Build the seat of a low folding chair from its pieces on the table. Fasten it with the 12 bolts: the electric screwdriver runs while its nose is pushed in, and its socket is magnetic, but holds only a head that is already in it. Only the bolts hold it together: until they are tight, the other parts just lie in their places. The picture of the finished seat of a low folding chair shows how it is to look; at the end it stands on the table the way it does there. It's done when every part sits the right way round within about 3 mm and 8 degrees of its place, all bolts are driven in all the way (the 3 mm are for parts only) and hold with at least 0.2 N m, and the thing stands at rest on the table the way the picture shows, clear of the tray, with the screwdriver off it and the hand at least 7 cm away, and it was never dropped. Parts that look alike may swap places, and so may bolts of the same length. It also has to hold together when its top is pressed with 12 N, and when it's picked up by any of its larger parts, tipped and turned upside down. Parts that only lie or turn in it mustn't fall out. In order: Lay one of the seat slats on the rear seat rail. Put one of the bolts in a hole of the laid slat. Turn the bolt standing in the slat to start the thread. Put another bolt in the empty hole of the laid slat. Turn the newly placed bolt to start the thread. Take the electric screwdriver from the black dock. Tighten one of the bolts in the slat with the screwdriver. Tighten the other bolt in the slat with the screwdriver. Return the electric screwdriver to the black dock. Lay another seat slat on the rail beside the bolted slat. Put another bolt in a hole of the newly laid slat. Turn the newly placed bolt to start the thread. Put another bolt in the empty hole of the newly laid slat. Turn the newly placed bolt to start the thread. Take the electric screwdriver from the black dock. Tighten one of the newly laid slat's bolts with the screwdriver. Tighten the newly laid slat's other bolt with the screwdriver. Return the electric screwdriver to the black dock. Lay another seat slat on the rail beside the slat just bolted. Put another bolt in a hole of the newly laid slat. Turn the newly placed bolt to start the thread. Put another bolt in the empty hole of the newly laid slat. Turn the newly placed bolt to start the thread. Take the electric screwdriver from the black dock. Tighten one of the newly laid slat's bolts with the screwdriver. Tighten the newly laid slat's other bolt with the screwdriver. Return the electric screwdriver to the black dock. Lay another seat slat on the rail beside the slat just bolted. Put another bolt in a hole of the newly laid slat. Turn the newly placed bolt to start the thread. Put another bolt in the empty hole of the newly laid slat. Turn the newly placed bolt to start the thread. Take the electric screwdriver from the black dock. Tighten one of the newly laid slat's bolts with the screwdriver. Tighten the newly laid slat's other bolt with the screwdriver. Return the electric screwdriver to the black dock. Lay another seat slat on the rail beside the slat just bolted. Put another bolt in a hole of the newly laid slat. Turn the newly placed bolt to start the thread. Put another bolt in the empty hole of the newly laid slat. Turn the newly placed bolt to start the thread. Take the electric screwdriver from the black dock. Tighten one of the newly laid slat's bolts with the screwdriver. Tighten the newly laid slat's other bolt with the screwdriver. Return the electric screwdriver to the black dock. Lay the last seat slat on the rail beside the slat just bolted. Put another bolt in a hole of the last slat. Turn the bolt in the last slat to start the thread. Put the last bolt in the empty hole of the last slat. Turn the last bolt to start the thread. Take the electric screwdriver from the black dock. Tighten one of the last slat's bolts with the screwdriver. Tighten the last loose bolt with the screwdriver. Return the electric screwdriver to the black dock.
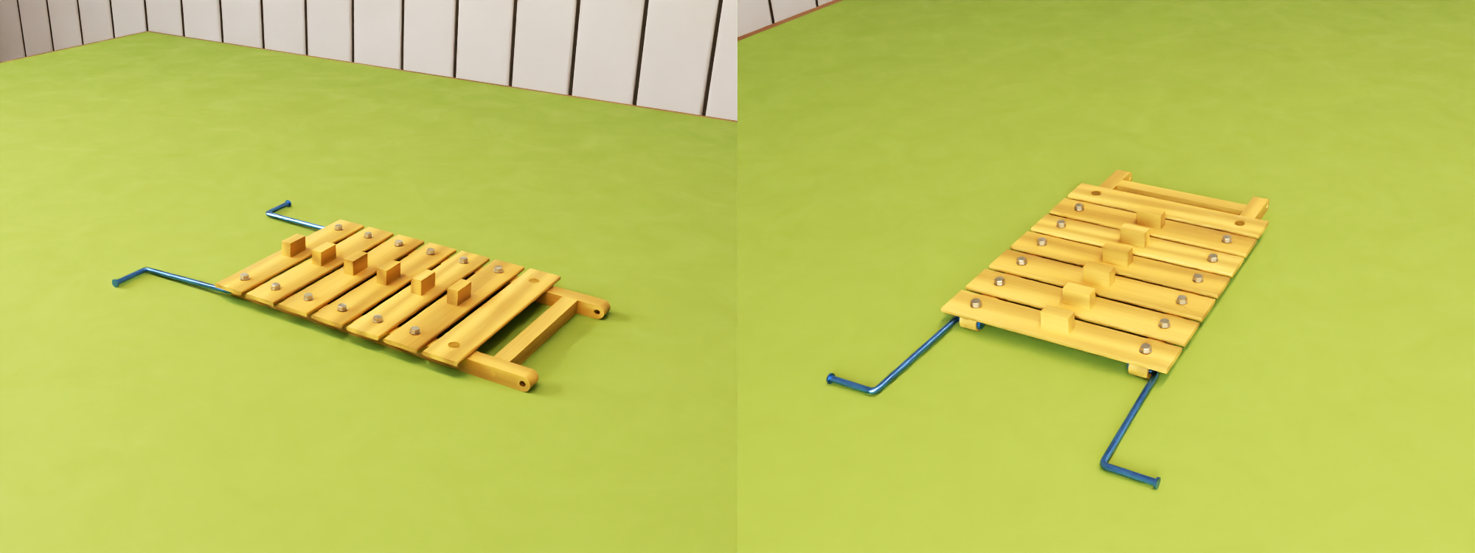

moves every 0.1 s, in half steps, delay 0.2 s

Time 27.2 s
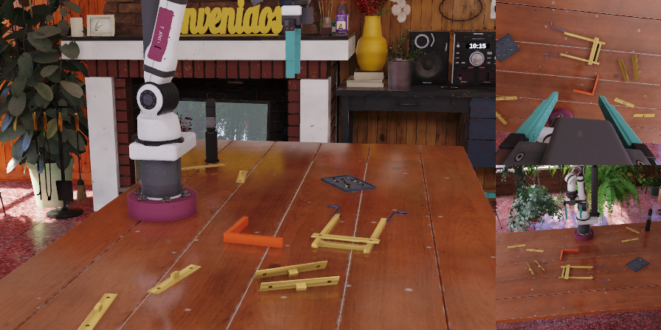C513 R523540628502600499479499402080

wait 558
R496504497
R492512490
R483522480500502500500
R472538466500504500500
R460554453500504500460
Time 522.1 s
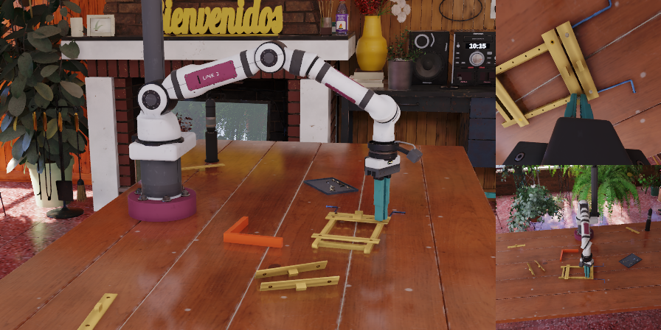C513 R577625633499600502574499567006

R500502500500604500500
R500502500500612500500
R498502500500612500500
R498502500500612500500
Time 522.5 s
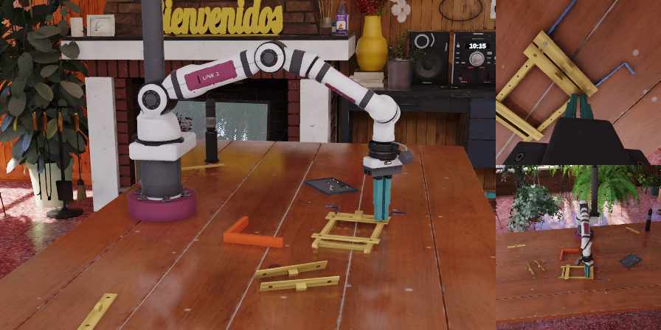C513 R577625633501600502598499518006

R500502502500612500500
R500502502500612500500
R500502502502612500500
R500502502502612500500
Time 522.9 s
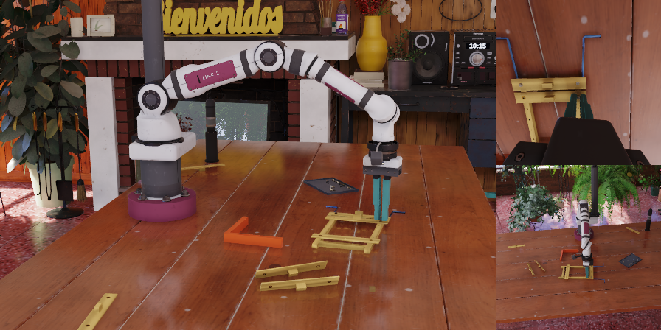C513 R576625632503600501579498439006

R500502502502614500500
R500502502500614500500
R500502502502612500500
R500502502502610500500
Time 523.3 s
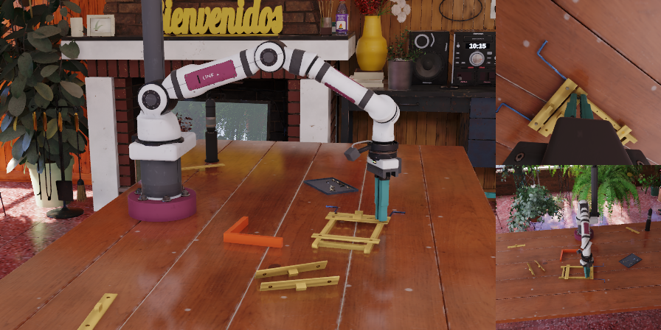C513 R575625632503600499518499402006

R500502502502584500500
R500502502500540500500
hold
hold
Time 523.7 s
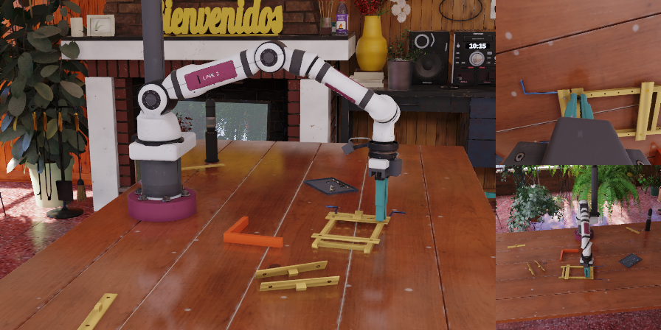C513 R574625633501600498446499416006

hold
R500502500502504500500
R500502500502540500500
R500502500500582498500
R502502500500606498500
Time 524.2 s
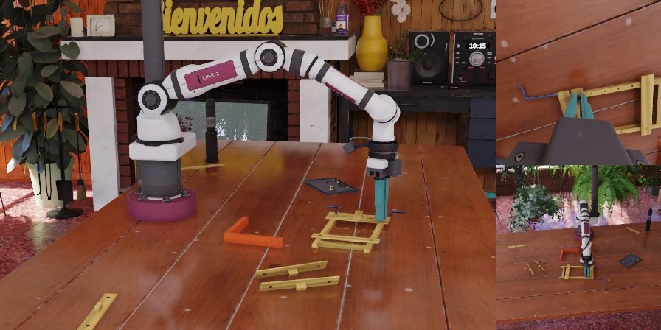C513 R574625634501600498438499421006

R502502500500612498500
R502502500500614498500
R502502500500614498500
R502502500500612498500
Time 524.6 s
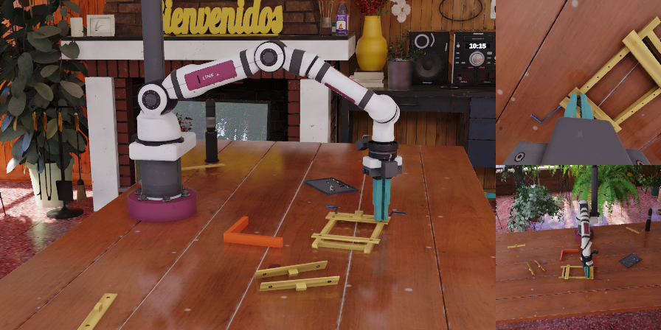C513 R575625634500600498403499476006

R500502500500612498500
R500502500498612498500
R500502498498612498500
R500502498500612498500
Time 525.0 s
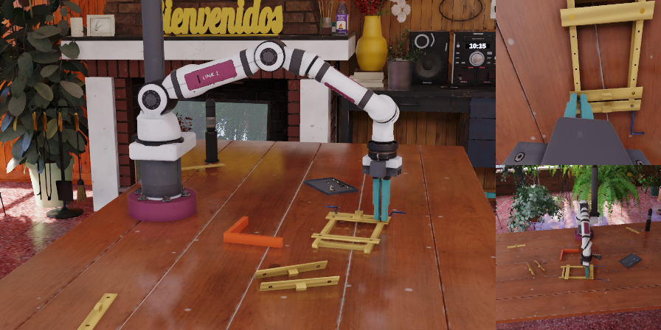C513 R576625635499600498418500557006

R500502498500612498500
R500502500500612500500
R500502500500606500508
R500502500498570500500
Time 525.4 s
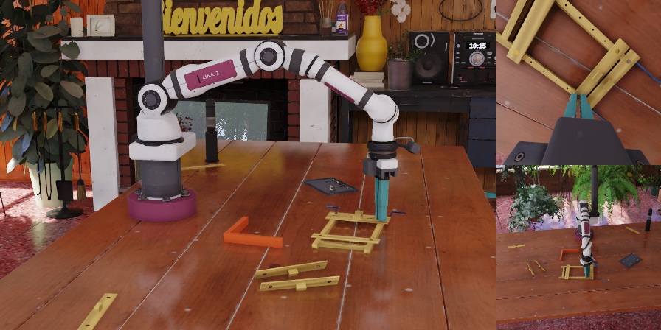C513 R577625634498600500497500600006

R500500498498528500500
hold
R500500500500494500500
R500500500500458500500
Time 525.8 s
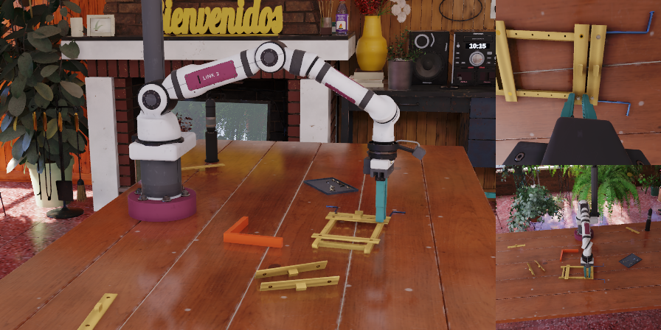C513 R577625634498600500538501593014

R500498500500416500500
R500498500500394500500
R502498500500390502500
R500500500500390502500
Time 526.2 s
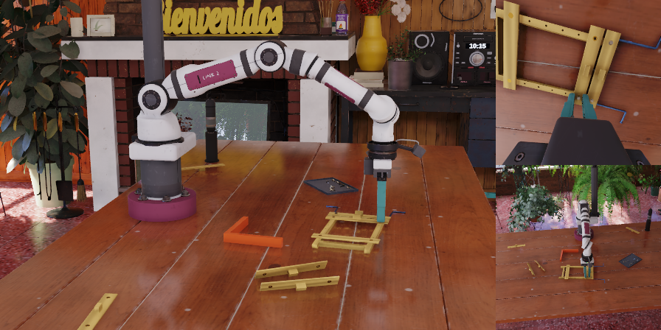C513 R577625634499600499498501600014

R500500500502388502500
R500500500502388502500
R500500500500388502500
R500500500500390500500
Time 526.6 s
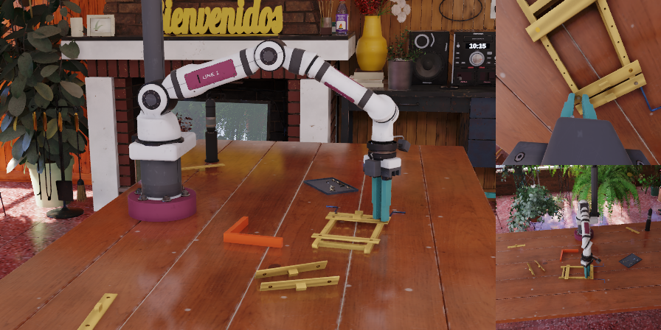C513 R576625635499600498425500566014

R500500500500390500500
R500500500500390502500
R500500500500388502500
R500500502500390502500
